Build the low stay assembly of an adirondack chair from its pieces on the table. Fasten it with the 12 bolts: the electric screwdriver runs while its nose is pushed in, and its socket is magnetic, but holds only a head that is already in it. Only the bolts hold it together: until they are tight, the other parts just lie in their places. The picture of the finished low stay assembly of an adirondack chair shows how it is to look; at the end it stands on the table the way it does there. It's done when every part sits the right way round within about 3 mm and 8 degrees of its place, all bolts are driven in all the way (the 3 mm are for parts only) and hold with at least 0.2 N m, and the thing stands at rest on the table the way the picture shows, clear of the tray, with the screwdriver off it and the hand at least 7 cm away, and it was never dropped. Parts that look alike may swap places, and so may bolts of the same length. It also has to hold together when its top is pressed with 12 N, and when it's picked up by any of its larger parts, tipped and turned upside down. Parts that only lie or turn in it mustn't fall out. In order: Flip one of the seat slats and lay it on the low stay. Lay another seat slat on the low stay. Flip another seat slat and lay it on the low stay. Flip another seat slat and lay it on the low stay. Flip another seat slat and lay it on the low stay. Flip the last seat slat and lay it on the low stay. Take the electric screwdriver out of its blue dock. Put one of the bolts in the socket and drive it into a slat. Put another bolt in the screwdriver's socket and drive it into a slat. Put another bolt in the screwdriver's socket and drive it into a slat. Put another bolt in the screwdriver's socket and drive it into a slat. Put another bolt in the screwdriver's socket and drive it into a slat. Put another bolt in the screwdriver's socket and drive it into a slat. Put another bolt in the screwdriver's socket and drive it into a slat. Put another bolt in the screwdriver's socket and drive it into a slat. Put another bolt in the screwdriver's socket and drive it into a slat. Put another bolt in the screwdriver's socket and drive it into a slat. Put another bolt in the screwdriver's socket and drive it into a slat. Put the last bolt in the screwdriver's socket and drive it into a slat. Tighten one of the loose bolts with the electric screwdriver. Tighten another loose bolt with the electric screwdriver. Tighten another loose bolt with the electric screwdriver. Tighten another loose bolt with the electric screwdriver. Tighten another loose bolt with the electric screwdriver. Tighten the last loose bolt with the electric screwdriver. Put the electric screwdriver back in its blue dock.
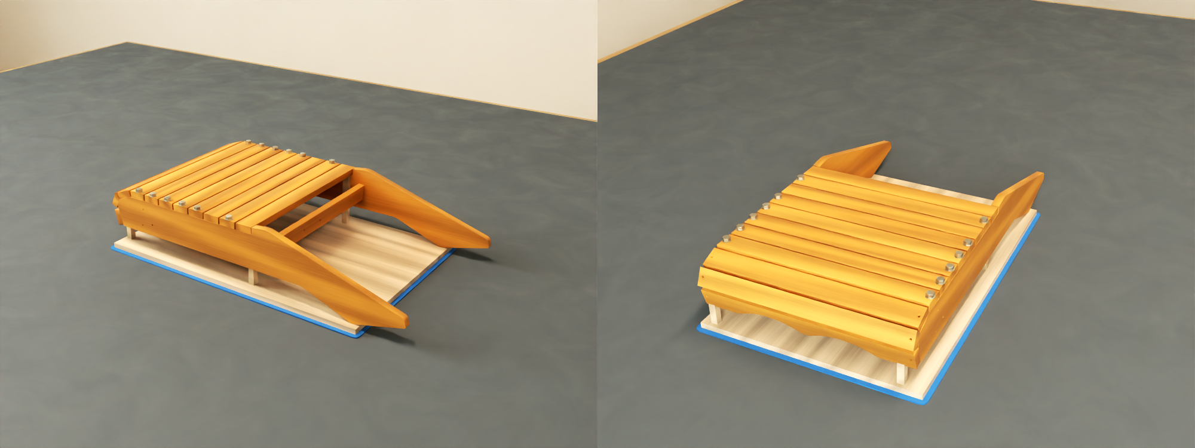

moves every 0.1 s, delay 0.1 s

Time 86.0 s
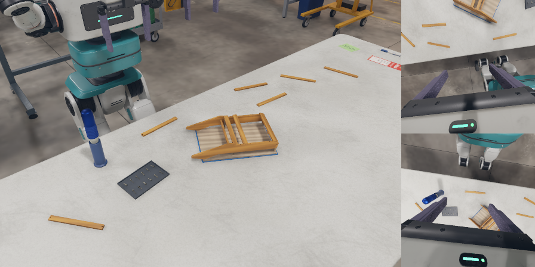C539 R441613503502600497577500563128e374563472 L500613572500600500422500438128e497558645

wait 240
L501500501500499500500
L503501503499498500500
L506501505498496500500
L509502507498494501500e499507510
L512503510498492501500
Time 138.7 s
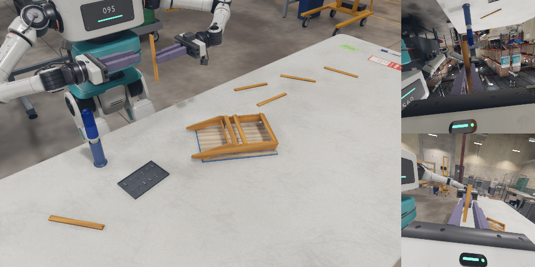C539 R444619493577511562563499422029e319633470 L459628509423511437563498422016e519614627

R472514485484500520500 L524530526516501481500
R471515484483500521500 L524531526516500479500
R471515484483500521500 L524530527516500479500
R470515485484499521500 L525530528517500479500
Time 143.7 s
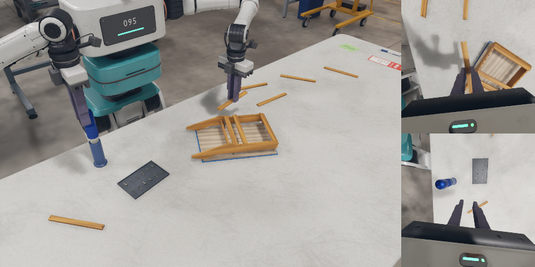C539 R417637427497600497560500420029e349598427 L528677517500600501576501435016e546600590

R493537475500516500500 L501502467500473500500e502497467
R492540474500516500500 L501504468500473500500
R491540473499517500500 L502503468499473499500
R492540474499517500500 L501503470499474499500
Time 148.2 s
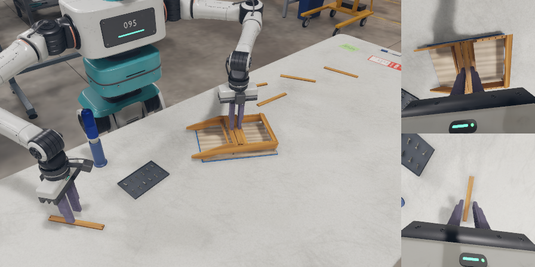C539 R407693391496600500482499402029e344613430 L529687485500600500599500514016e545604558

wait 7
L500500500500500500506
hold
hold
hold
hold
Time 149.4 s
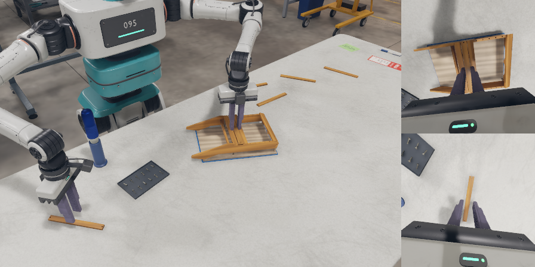C539 R407693391496600500482499402029e344613430 L529687485500600500599500514022e545604558

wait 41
R500502500
R498508501
R497514501
R497515500500501500500
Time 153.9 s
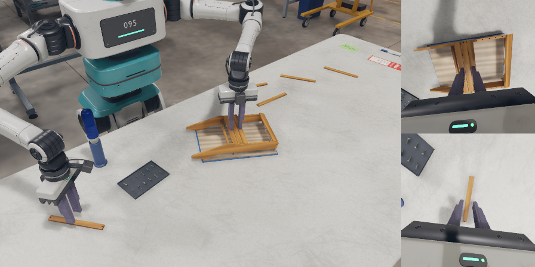C539 R406695391496600500482499402029e344614430 L529687485500600500599500514022e545604558

R499513500
R500511500
R500508500
hold
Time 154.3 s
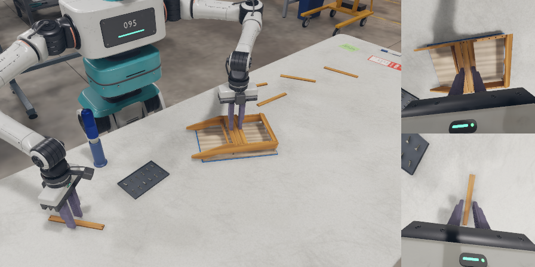C539 R406701391496600500481499402029e345615430 L529687485500600500599500514022e545604558

hold
R500500500
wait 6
R500500500500500500497
hold
hold
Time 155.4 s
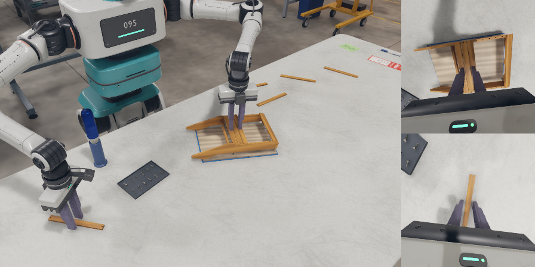C539 R406701391496600500481499402028e345615430 L529687485500600500599500514022e545604558

R500500500500500500497
hold
R500500500500500500497
hold
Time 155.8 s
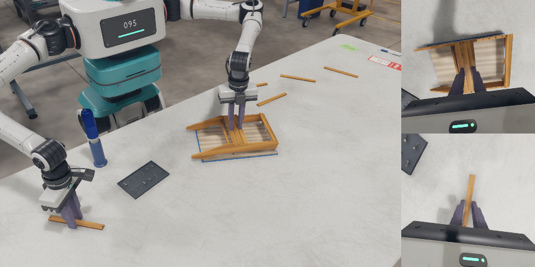C539 R406701391496600500481499402020e345615430 L529687485500600500599500514022e545604558

R500500500500500500497
hold
R500500500500500500497
hold
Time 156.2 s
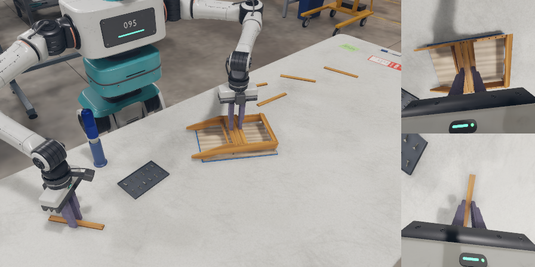C539 R406701391496600500481499402016e345615430 L529687485500600500599500514022e545604558

R500500500500500500497
R500500500500500500497
R500500500500500500497
R500500500500500500497
hold
hold
hold
R500500500500500500497
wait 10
R500492501 L499494500
R501480502 L499485500
R503470508 L499477505
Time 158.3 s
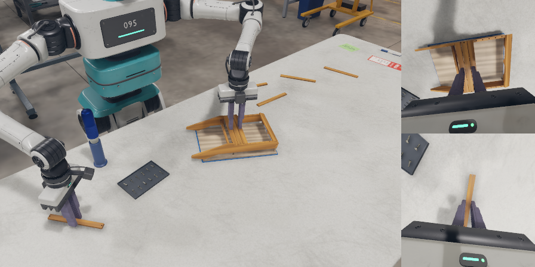C539 R406697392496600500481499402016e344614430 L528684485500600500599500514022e545603558

R506465516 L500472513
R507463522 L499469520
R507464525 L499468524
R507464526 L499469527
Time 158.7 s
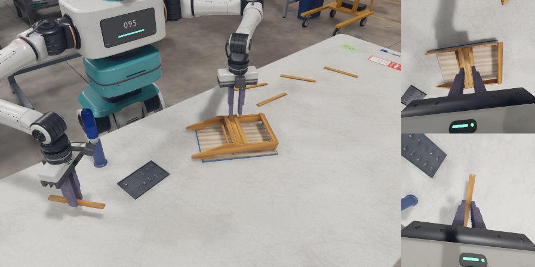C539 R409682400496600499481499402016e341610431 L528670493500600499599500514022e547598567

R508462526 L499469527
R509461526 L498471527501500501500
R509462526 L498473529
R509463525 L499473528e498489524
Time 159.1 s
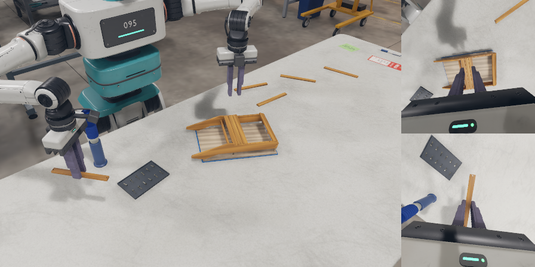C539 R412665412496600499481499402016e341607431 L527657505500600500599500514022e547594579

R508464523 L500472525
R507464522 L501473523502500501500
R507464522 L502476522
R507466521e511486496 L502479519
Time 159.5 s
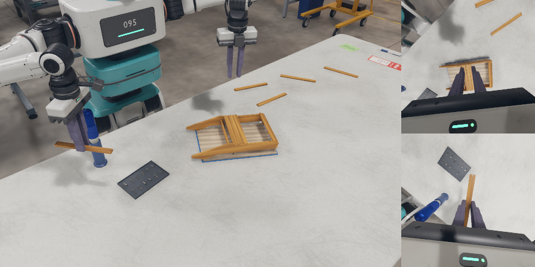C539 R416648422496600499481499402016e345602429 L527646516499600501599501514022e545591588

R506471519 L502482515e497496512
R504479514 L502486512
R504487509 L501490509
R502495504 L501496505
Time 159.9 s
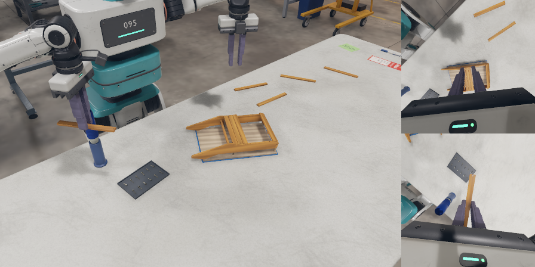C539 R418639428496600500481499402016e349597427 L528639522499600501599501514022e544590592

R501498501
L500500500
hold
R500500500
B499500498
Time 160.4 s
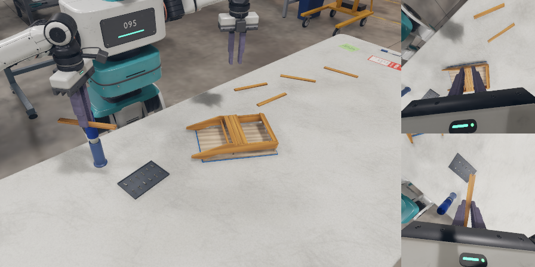C539 R418638429496600500481499402016e349596427 L528639522499600501599501514022e544590593

R497500500 L499500498500501500500 B498500493
R493500500500501500500 L498500494500502500500 B497500486
R490500500500503499500 L497500490500502500500 B495500478
R488500500500503499500 L497500488500503500500 B493500471
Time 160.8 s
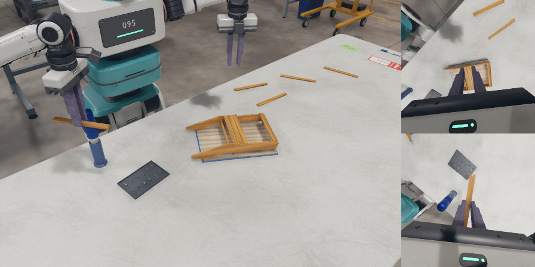C539 R410638430496600500475499403016e341597432 L525639516499600501600501508022e545589586

R486500501500503500500 L495500488500503500500 B491500464
R487500501500503500500 L495500488500503500500 B489501458
R488500501500503500500 L495500488500503499500 B488501452
R488500502500503501500 L495499490499503499500 B487501446
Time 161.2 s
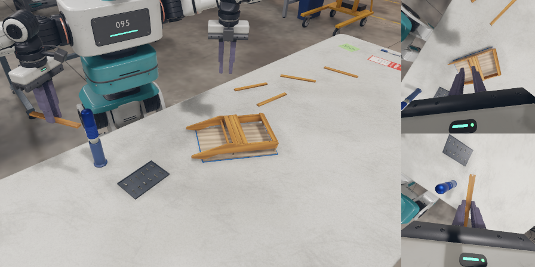C539 R387638436497600501459499409016e319598450 L516639501500600502600501490022e546588567

R488500503500503501500 L494499490499503500500 B486500440
R489500503500502500500 L494500491 B484501436
R490500503500502500500 L494500492500502500500 B483501432
R492499504501502500500 L495500494500502500500 B482501428
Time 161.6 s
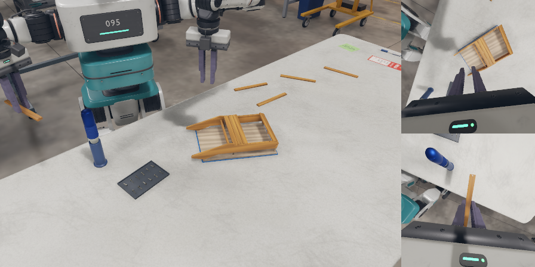C539 R357638451496600502439499421016e295598480 L498639485500600502595501468022e542587542

R493499504501502500500 L495500494500502500500 B482501424
R494500503500502500500 L495500495500502500500 B481502421
R495500503 L496500496 B480502420
R497500503500501500500 L497500498499501500500 B480501418
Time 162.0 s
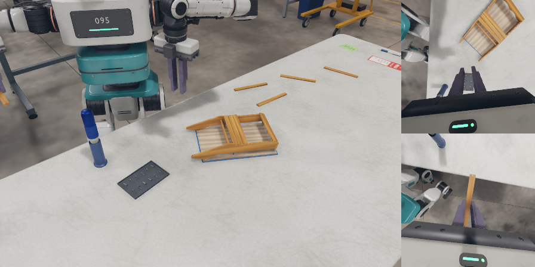C539 R329638477497600503420500440016e276599521 L473639472500600502583501444022e531586517

R497500503 L497500499 B480501417
L497500499500501500500 B480502417
B480502418
L501500500 B480501419
